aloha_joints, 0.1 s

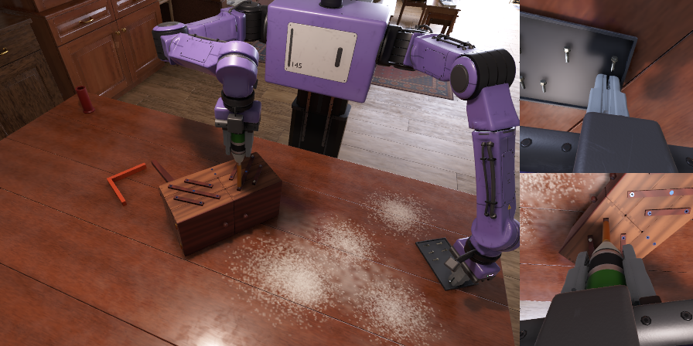R joints 92 28 100 90 -44 -126 92, 520 -79 290, 1 0 -100, 26 -97 0, 37. L joints 111 25 -19 77 25 -38 92, 474 519 15, -1 2 -100, 83 56 0, 2. Torso joints 765. Base. Camera 1066 182 785, -68 -25 -69, -38 93 3
[1.940, 0.428, -0.338, 1.351, 0.437, -0.666, 1.604, 0.02, 1.598, 0.481, 1.754, 1.563, -0.774, -2.202, 1.601, 0.39, 0.765, 0.000, 0.000, 0.000]

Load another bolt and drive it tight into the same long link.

[1.939, 0.428, -0.337, 1.349, 0.437, -0.667, 1.605, 0.00, 1.595, 0.480, 1.754, 1.557, -0.774, -2.202, 1.597, 0.29, 0.765, 0.000, 0.000, 0.000]
